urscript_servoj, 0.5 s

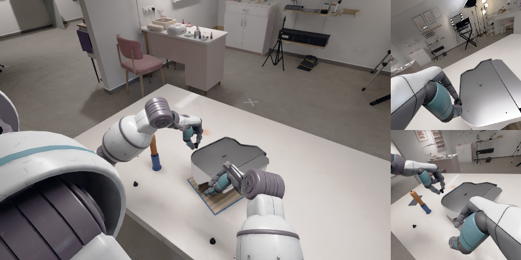R joints 6 47 -5 127 73 -72 33, 444 -191 221, -33 58 -74, 94 25 -22, 14, tips 21 34 153, 23 82 155, 9 54 93. L joints 31 13 -35 123 4 -96 42, 587 -20 242, 8 -14 -99, -100 0 -8, 7, tips 22 -38 153, 23 -77 155, 9 -55 81. Torso joints 560. Base. Camera 16 -441 884, 63 46 -63, 58 -81 -1
servoj([0.0995, 0.8205, -0.0849, 2.2083, 1.2822, -1.2498, 0.5833]) # right
rq_move(225) # right
set_thumb([0.021, 0.034, 0.153]) # right
set_index([0.023, 0.082, 0.155]) # right
set_middle([0.009, 0.054, 0.093]) # right
servoj([0.5384, 0.2205, -0.6119, 2.1387, 0.0656, -1.6687, 0.7318]) # left
rq_move(239) # left
set_thumb([0.022, -0.038, 0.153]) # left
set_index([0.023, -0.077, 0.155]) # left
set_middle([0.009, -0.055, 0.081]) # left
set_torso([0.560])
set_base([0.000, 0.000, 0.0000])

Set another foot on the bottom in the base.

servoj([-0.1661, 0.8803, -0.0873, 2.3430, 0.8056, -1.1055, 0.4039]) # right
set_thumb([0.022, 0.034, 0.153]) # right
set_index([0.023, 0.083, 0.155]) # right
servoj([0.5428, 0.2026, -0.6812, 2.0695, -0.0151, -1.6938, 0.7310]) # left
rq_move(255) # left
set_thumb([0.022, -0.045, 0.151]) # left
set_index([0.025, -0.071, 0.153]) # left
set_torso([0.559])
